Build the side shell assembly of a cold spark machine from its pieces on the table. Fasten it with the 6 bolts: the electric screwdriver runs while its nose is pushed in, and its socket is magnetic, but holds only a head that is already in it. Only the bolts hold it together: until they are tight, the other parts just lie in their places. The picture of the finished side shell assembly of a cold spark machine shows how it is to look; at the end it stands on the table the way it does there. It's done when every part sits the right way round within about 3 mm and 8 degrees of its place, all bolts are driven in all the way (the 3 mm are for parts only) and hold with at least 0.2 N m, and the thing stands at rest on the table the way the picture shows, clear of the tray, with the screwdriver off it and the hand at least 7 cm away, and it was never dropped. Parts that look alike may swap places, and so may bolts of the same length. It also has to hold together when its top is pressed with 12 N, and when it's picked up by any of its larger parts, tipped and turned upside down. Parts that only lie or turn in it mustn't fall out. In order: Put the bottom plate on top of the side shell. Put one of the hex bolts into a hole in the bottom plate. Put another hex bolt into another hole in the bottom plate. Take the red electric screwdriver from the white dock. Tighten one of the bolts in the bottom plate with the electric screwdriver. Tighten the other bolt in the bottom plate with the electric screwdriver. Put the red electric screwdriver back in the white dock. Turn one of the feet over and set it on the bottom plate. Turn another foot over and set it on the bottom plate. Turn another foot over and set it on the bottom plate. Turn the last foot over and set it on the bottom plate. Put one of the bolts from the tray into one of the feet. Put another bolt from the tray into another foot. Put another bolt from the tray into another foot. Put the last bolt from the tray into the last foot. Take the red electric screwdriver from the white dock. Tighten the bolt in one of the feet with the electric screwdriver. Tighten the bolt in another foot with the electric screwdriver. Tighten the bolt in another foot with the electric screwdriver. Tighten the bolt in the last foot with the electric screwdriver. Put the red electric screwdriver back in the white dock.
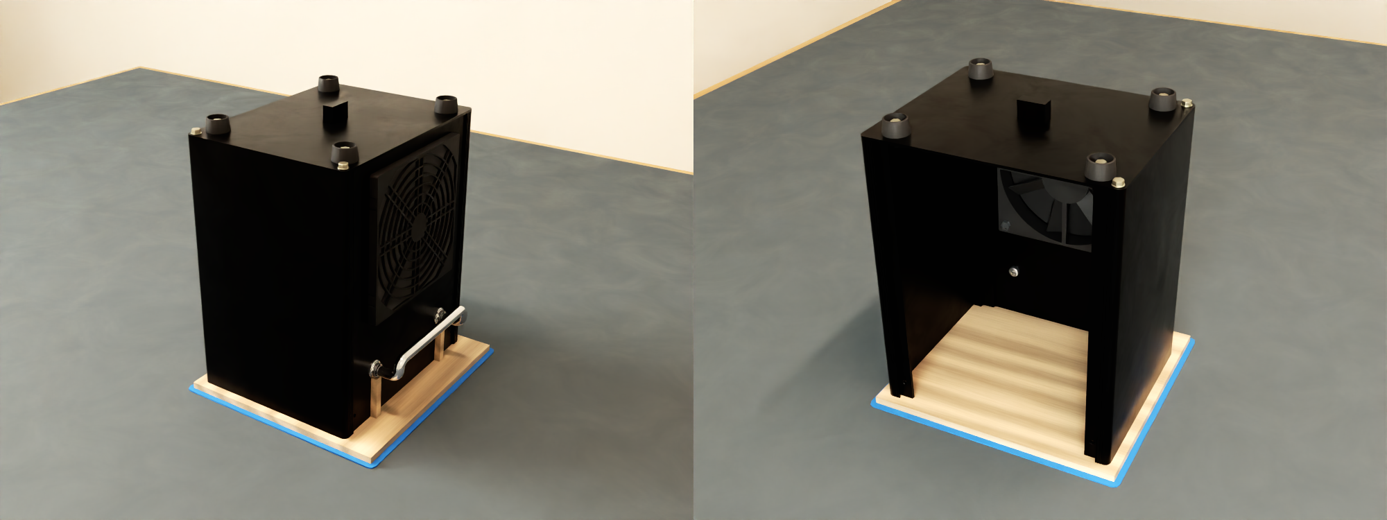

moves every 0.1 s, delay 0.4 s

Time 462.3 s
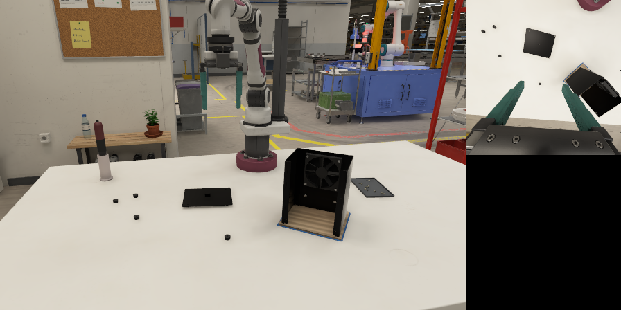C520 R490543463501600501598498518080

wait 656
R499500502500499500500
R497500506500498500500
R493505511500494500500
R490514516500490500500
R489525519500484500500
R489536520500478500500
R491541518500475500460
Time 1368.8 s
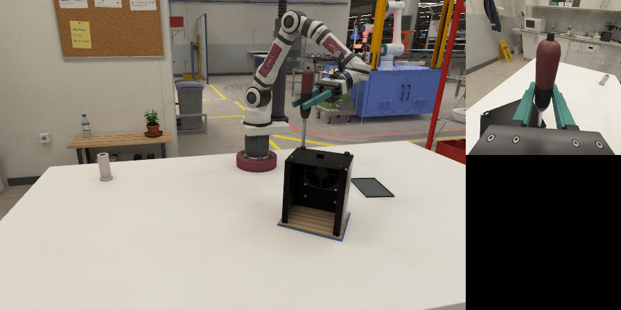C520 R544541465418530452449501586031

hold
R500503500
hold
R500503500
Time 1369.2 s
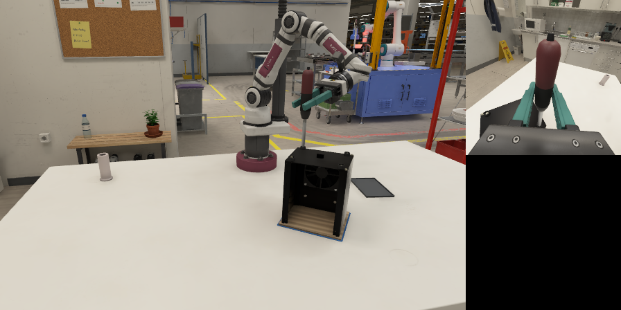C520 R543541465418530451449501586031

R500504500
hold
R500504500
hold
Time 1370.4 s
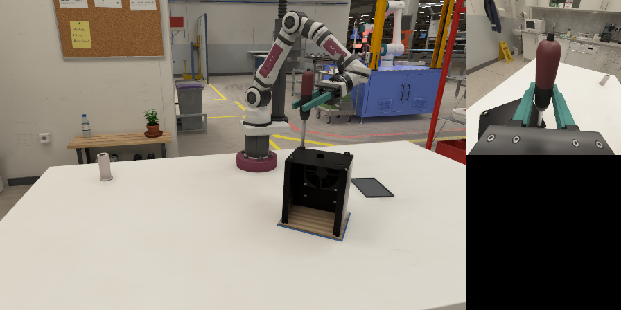C520 R543542465418530451449501586031

hold
hold
hold
hold
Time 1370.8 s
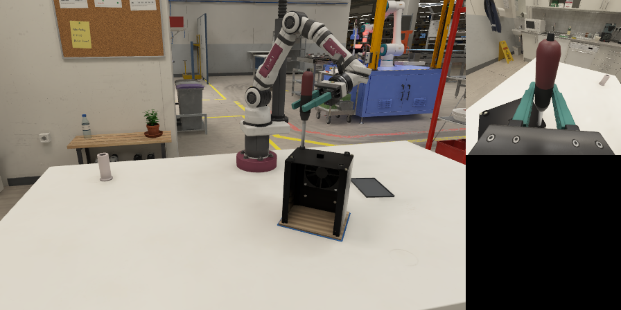C520 R543542465418530451449501586031

hold
hold
hold
hold
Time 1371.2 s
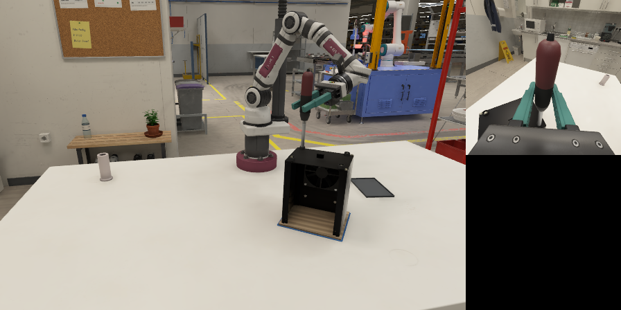C520 R543542465418530451449501586031

hold
hold
hold
hold
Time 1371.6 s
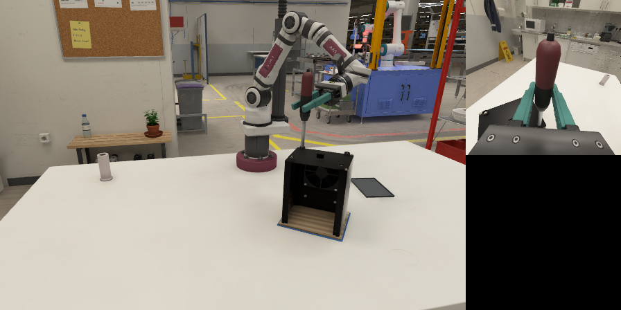C520 R543543465418530451449501586031

hold
hold
hold
hold
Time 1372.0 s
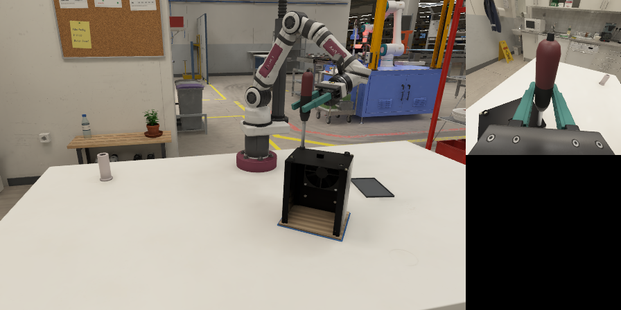C520 R543543465418530451449501586031

hold
hold
R500502500
hold
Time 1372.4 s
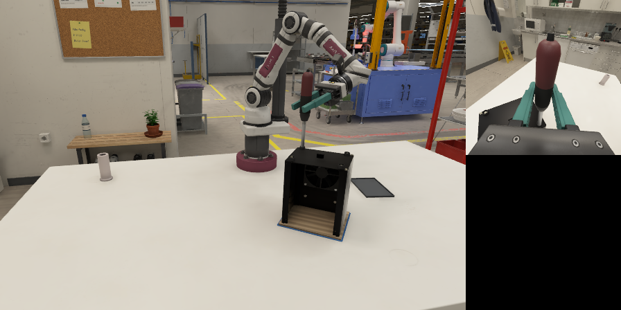C520 R543543465418530451449501586031

hold
hold
hold
hold
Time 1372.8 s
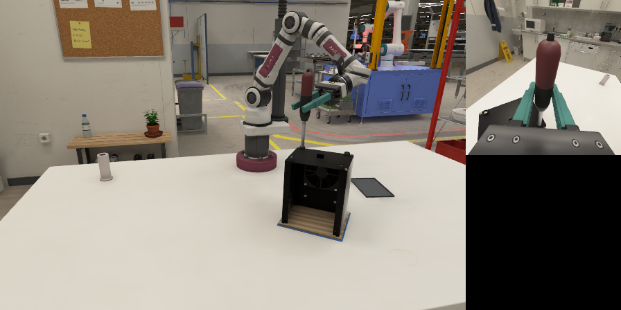C520 R543543465418530452449501586031

hold
hold
hold
hold
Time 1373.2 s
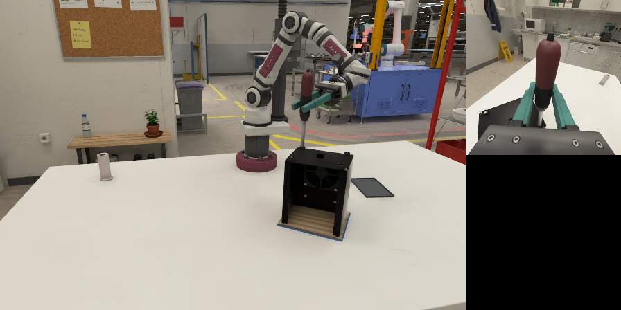C520 R543543465418530452449501586031

hold
hold
hold
hold
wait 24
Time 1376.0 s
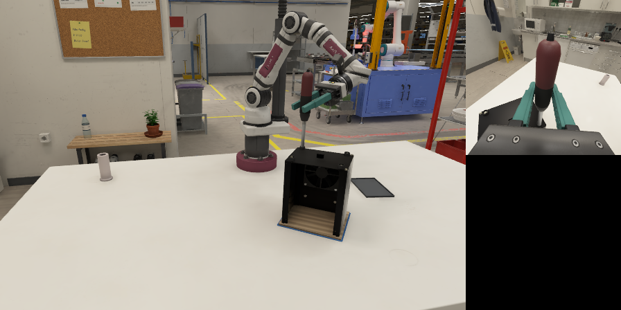C520 R543543465418530452449501586031

hold
hold
hold
hold
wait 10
